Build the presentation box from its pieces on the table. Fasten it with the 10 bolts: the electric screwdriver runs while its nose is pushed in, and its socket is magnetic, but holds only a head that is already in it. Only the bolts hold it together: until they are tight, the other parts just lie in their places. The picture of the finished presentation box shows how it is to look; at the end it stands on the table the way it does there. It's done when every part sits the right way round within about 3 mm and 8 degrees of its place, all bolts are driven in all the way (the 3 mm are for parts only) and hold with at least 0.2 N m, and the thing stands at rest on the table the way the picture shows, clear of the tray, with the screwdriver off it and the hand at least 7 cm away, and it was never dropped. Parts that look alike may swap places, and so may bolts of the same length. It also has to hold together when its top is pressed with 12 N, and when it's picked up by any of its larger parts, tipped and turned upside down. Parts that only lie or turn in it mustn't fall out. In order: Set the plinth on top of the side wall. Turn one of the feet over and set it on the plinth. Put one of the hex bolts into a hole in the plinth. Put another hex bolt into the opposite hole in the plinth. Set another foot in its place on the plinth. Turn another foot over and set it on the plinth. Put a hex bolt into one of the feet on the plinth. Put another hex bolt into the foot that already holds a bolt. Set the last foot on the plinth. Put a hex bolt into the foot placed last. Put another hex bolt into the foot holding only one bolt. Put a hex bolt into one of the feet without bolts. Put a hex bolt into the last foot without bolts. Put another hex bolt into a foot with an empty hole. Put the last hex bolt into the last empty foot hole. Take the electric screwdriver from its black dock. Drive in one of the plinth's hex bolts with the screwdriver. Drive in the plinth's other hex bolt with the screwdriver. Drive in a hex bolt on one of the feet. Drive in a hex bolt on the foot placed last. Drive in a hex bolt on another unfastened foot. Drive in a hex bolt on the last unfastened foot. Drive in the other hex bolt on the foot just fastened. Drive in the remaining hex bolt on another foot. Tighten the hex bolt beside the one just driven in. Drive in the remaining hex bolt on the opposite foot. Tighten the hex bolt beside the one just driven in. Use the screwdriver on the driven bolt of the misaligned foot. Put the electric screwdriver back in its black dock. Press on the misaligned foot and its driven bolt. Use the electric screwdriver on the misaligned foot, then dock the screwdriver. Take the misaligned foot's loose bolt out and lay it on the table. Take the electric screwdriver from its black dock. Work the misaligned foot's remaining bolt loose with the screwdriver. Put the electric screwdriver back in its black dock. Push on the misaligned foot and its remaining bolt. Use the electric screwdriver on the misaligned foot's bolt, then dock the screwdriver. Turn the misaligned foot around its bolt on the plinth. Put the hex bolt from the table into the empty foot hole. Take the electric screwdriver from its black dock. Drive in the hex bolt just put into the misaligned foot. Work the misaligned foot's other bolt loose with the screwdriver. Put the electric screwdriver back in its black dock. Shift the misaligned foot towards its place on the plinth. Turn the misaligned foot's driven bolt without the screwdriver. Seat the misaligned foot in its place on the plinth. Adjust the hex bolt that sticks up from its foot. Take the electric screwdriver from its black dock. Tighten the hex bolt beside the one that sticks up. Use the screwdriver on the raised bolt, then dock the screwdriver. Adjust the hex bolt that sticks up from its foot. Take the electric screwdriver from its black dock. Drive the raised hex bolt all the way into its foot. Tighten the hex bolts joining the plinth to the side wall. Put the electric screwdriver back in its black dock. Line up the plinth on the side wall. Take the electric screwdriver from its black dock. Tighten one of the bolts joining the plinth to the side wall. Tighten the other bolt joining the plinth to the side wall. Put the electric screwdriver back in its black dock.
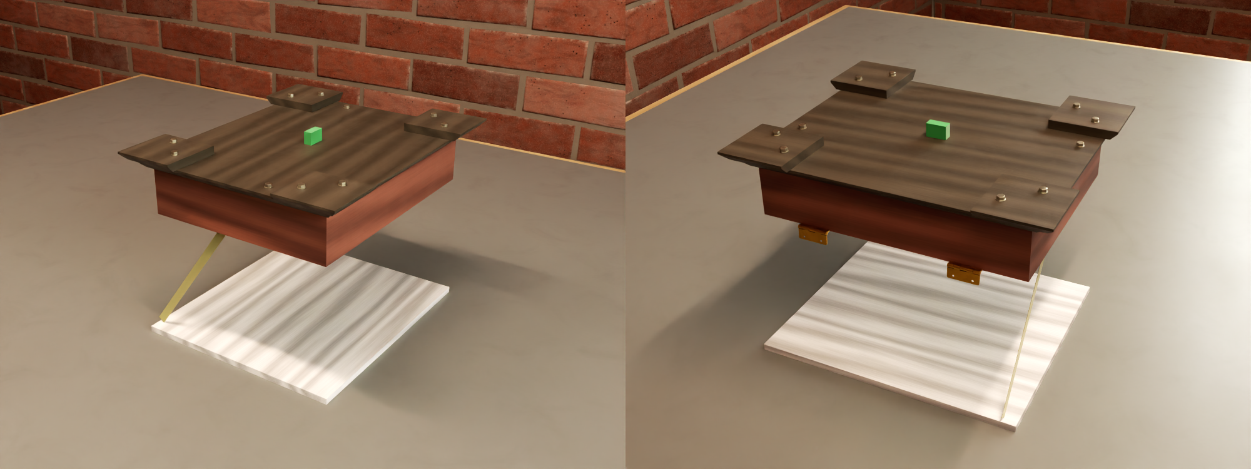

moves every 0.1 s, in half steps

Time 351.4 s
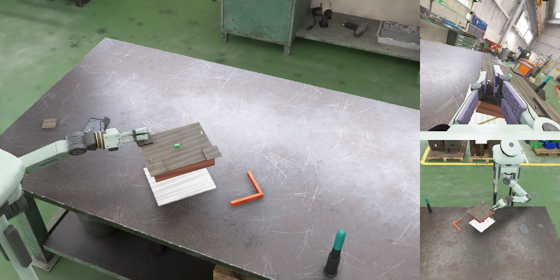C544 R431804582595506530529458414011e290835548

hold
R500498500
R500490500
R496482503501500504500
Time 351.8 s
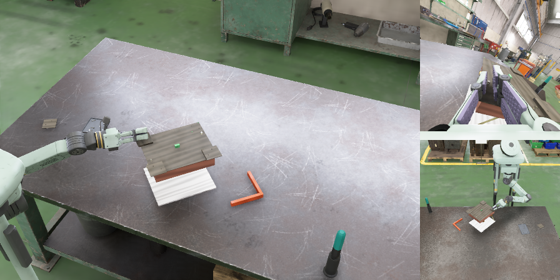C544 R431804582595506530529458414011e290835549

R485476509504500510500
R471474519509502519489
R451478533515506530500e429340522
R434490544521508541500e420300508
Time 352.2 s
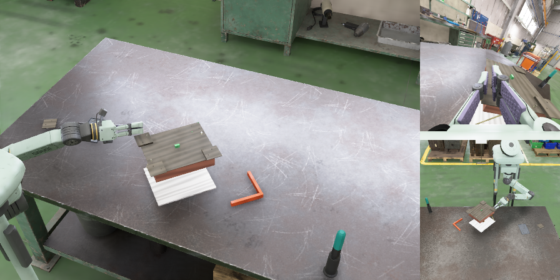C544 R425799586594516529533467411002e282817553

R422506552525510551500e431298486
R416522555526514554500e455340475
R414534557524518557500
R418550553522522557500
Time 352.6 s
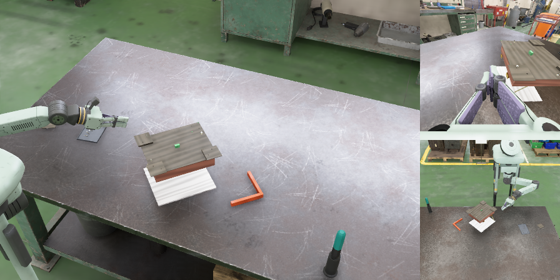C544 R408802597586544526531496405000e271784550

R421558548522526557500
R423564546520528555500
R423566546518532556500
R423568546516534556500
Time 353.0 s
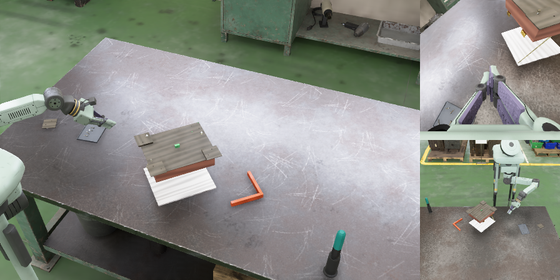C544 R392815607568571520509519402000e272779550

R421568546513536555500
R421566546509538555500
R421564548507540554500
R421566548505542552500
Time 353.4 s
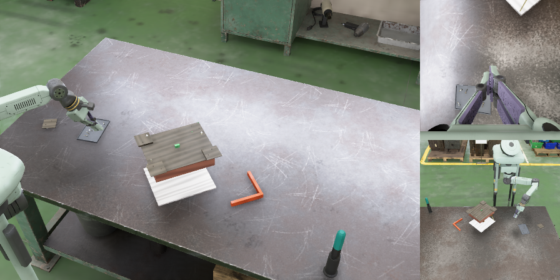C544 R378826615546588512479524405000e278775555

R421566548501542551500
R425564547498542549500
R436558541495538541500
R443554534496532535500
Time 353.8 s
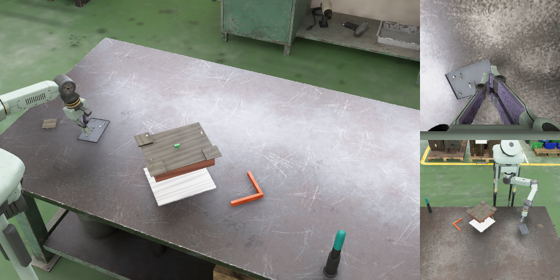C544 R361840626513599502442510419000e288773561

R461544523496522525500
R474534515499514518500
R489522508
R496512503501502504500
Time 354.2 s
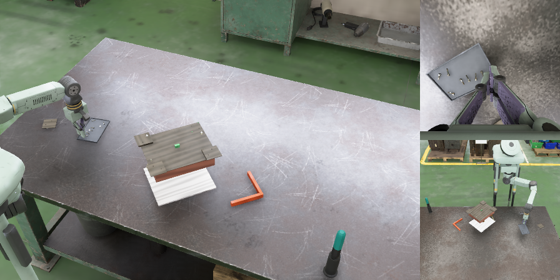C544 R355847630501600500433500426000e293775564

R500506500
hold
hold
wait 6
R500504500
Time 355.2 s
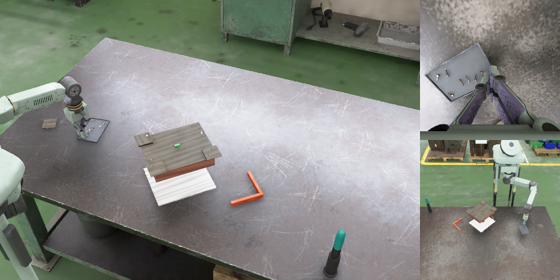C544 R355848630500600500433500426000e293775564

R500508500
R500512500
R500512502
R500512502
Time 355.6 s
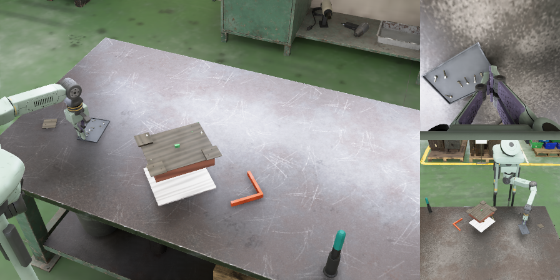C544 R355850630500600500433500426000e293776565

R503510504
R505508507
R510504510
R510502512
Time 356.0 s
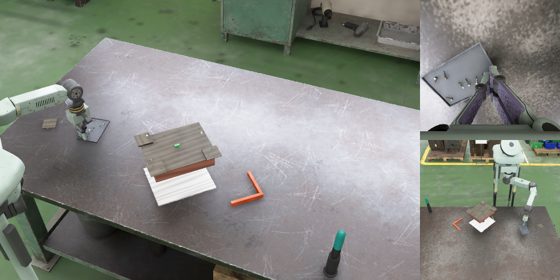C544 R356852631500600500433500426000e295777566

R512500512
R510500512
R510496510
R507490507
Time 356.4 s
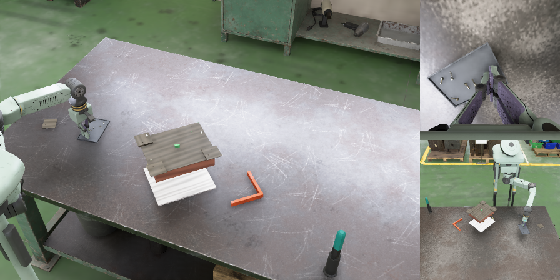C544 R358852634500600500433500426000e298778567

R505482503500500500540
R500474500
R498472498
R495478497
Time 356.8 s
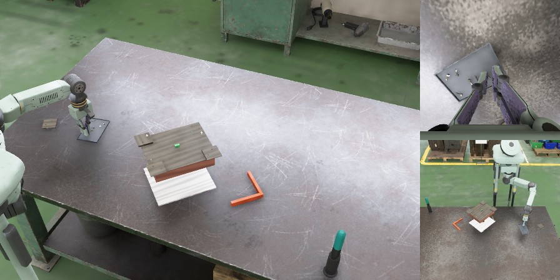C544 R358848634500600500433500426009e299776567

R497488496
hold
R500498500
hold
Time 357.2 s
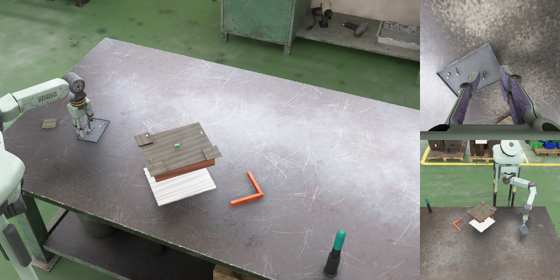C544 R358845633500600500433500426040e298775567

hold
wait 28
R500500502500500498472
R505500507500498498500
R513500516497496496500
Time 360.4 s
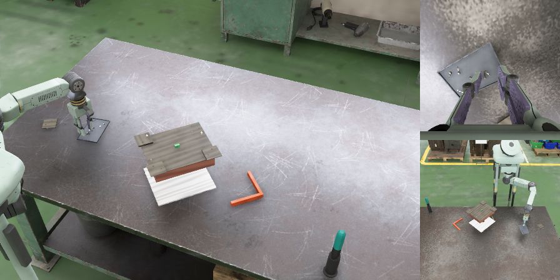C544 R358845634501600499433500426028e298775567

R523500528495494495500
R531500541494490491500
R537502548492486489500
R539502552492486489500
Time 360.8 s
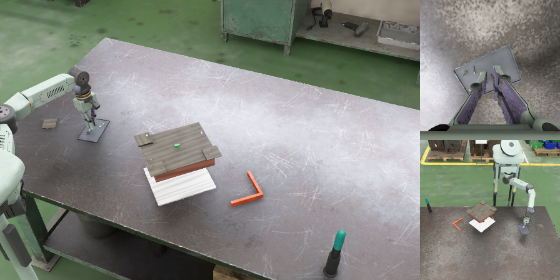C544 R365845643508599494439500420012e308779571

R536504545494490491500
R526506534497492494500
R514506520
R506504509500498500500
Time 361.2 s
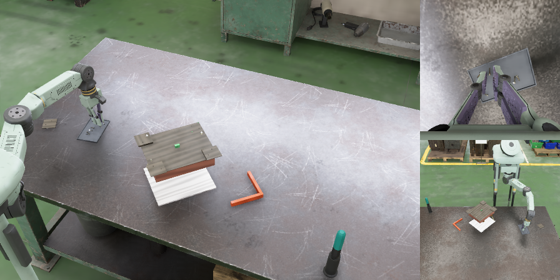C544 R370846649512599492443500418012e321783574

hold
hold
hold
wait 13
R500502500500500500503
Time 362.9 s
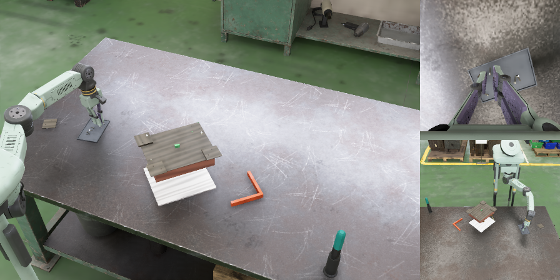C544 R370847649512599492443500418012e321783574

R502504500
R502508500500498500496
R502514498
R502520498
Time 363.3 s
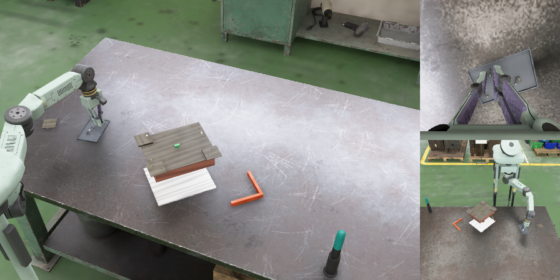C544 R370848649512599492444500417009e321783574

R502520498
R502516500
R500510500
R500508500
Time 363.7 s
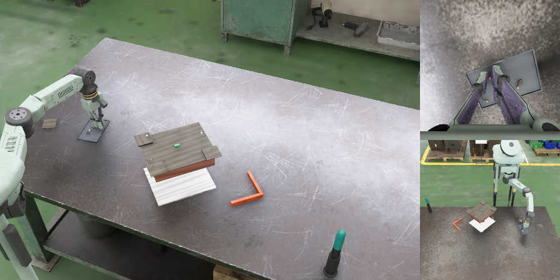C544 R370852649512599492444500417010e321785574

R500506500
R502504500
hold
hold
R500504500
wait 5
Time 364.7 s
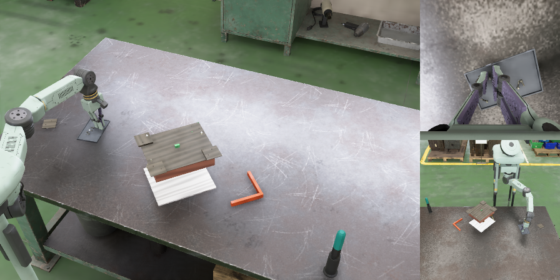C544 R370852649511599492444500417010e321785574

hold
hold
R502504500500500498490
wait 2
R500504500500500500500
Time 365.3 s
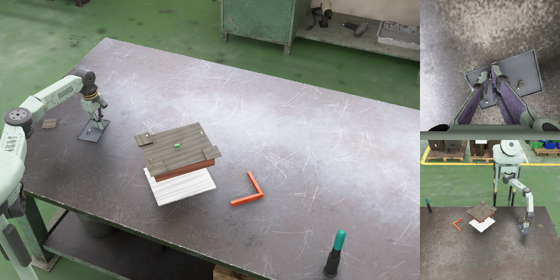C544 R370852649512599492444500417006e321785574

hold
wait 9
R500502500
R500498500
R502494498
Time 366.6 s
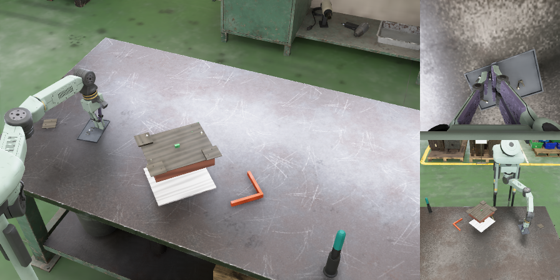C544 R370852649512599492444500417006e321785574

R503490493
R503492491
R501500494
R501506496
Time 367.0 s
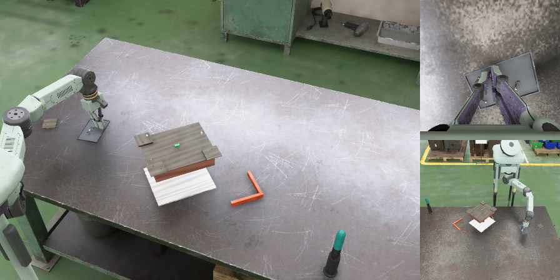C544 R371851647512599492444500417006e319784574

R502508498
R502506500
R500504500
hold
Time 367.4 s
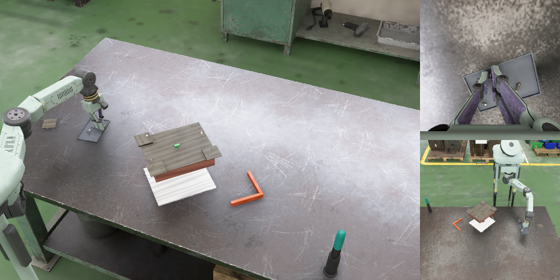C544 R371852647512599492444500417006e319785574

hold
hold
R500500500500500500515
R500500500500500500505
hold
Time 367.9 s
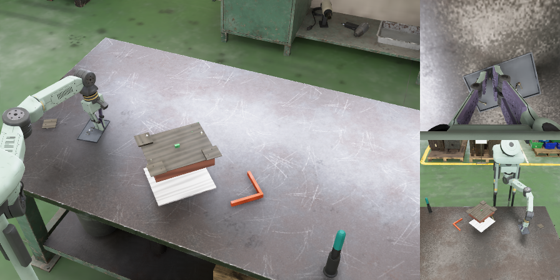C544 R371852647512599492444500417015e319785574

hold
hold
hold
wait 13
R500500500
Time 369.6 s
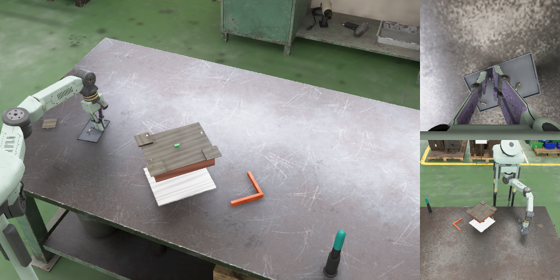C544 R371852647512599492444500417011e319785574

R500494500
R500486500500498500500
R498476500500492500500
R498472500498484502504
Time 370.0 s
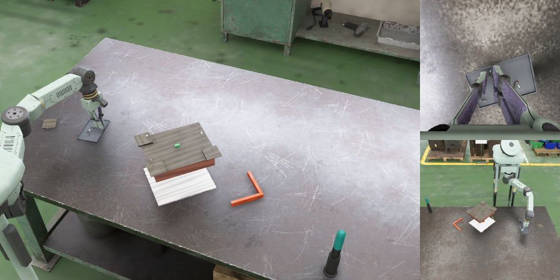C544 R371849647512599493447500415011e318784574

R498474500496470503500
R500480500495456505500
R498488500495444507497
R500496500495438507500
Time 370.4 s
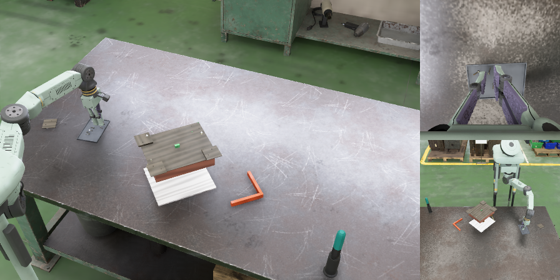C544 R371845647510599493478495403013e319781574

R498502502495436507500
R498502502495434505500
R498500500495434505500
R498500500495434507500
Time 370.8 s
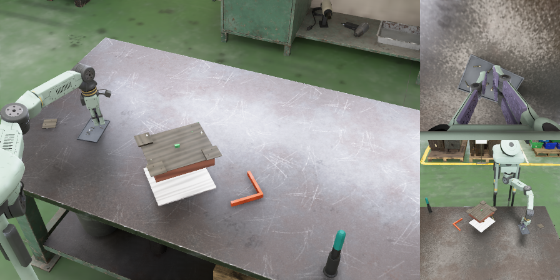C544 R370845647509599494525492404012e319780574

R498500500497434507500
R500500500497434507500
R496500501497434505500
R498502500497434505500
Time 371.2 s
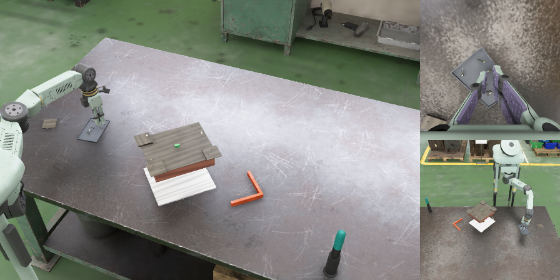C544 R370845648508600495566492426012e319778573

R498502500497434505500
R500500500497432505500
R498498500497432505500
R498500500497434505500
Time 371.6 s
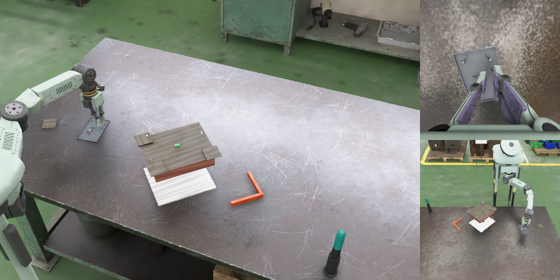C544 R370845648506600496594493465012e319777573

R498500502497434505500
R498502502499434504500
R496502501499434504500
R496500501499434504500
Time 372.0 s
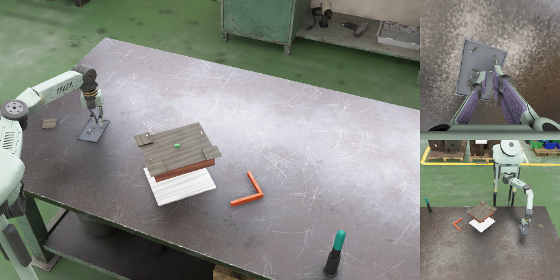C544 R369846648505600497600496506012e319775573

R498498500499434504500
R498500500499432504500
R498500500499434504500
R498500502501434504500
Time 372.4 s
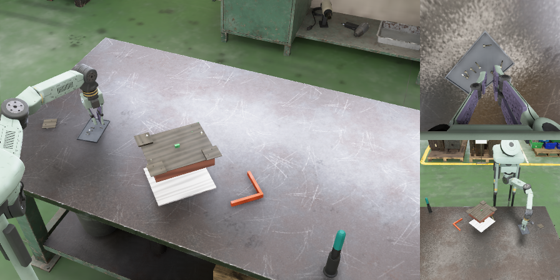C544 R369846648503600498586499551012e320774573

R498500502501434504500
R498502500500434502500
R498502500500436502500
R498502500500440502500
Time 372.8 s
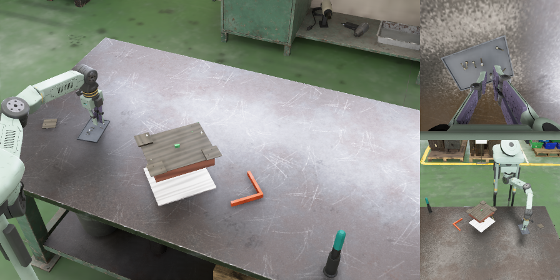C544 R368846649501600499549500587012e320772573

R500504500500448502500
R500506500500460502500
R500506500500476502500
R500506500500490500500
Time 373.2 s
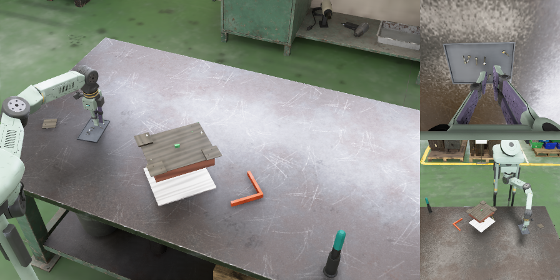C544 R368847649500600500526501597012e321772573

R500504500500496500500
hold
hold
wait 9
R500500500500500500503
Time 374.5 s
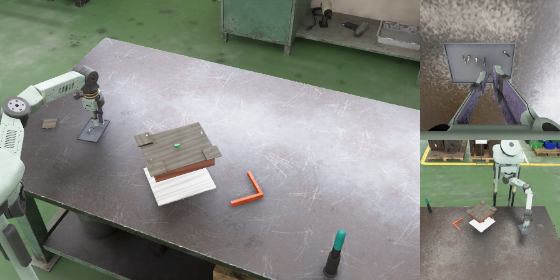C544 R368847649500600499525501597012e321772573

R500504500
R500510500500500500496
R500516500
R500518500500502500500
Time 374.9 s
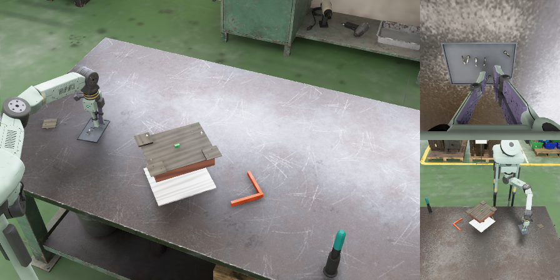C544 R368849649500600499525501597010e321773573

R500516500
R500514500
R500512500
R500512500
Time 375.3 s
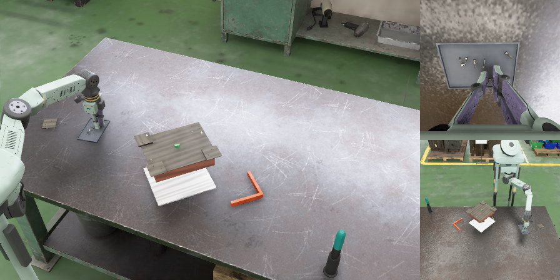C544 R368852649500600499526501597010e321774573

R500508500
R500504500
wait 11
R500502500
R502500500
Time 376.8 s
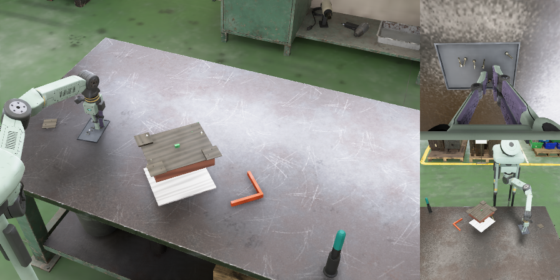C544 R368853649500600500526500597010e321775573

hold
hold
R500502498
R500504498
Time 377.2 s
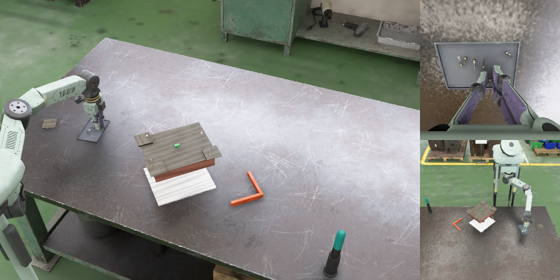C544 R368853649500600500526500597010e321775573

hold
hold
R500504500
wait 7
R500504500500500500495
R500504500500500500495
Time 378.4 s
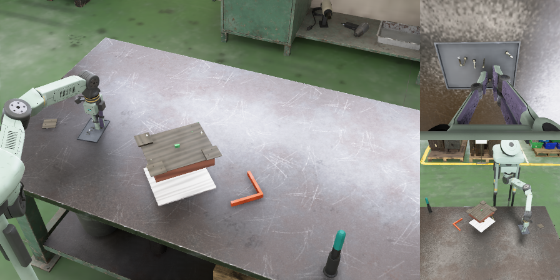C544 R368853649500600500526500597008e321775573

R500504500500500500492
hold
hold
hold
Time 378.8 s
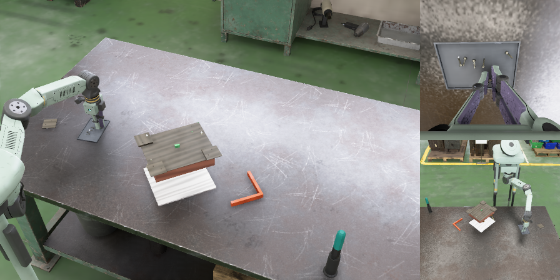C544 R368853649500600500526500597006e321775573

hold
hold
hold
hold
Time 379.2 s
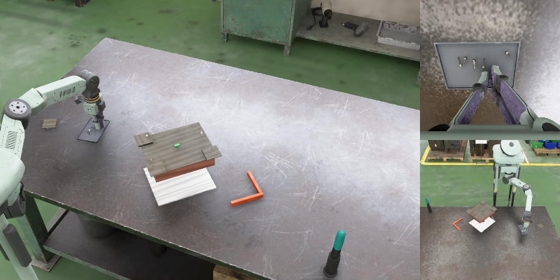C544 R368853649500600500526500597006e321775573

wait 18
R500496498
R500486498
R505470495500504498500
R510458490501512494500
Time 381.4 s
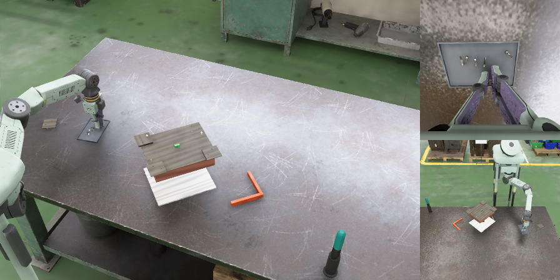C544 R369850648500600500527500596006e320773573

R521450478504522487500
R529446467507532481500
R537446455510544474500
R544448448513552469500
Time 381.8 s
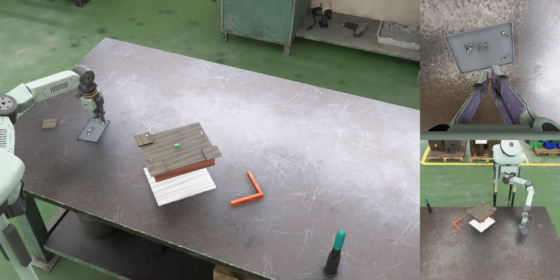C544 R374839642513599503547491588006e310766569

R545450446517554469500
R547450443519554468500
R549452441521554470500
R551452443525552469500
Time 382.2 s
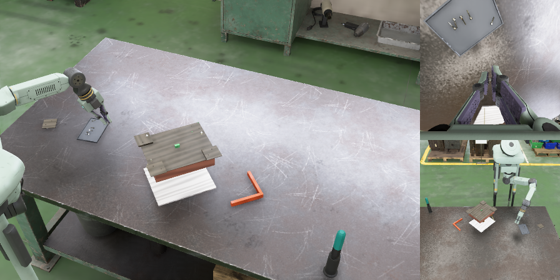C544 R384829630536593507571468562006e296765564

R551452443529552469500
R549450443531550470500
R547450443536548472500
R547450443538546471500
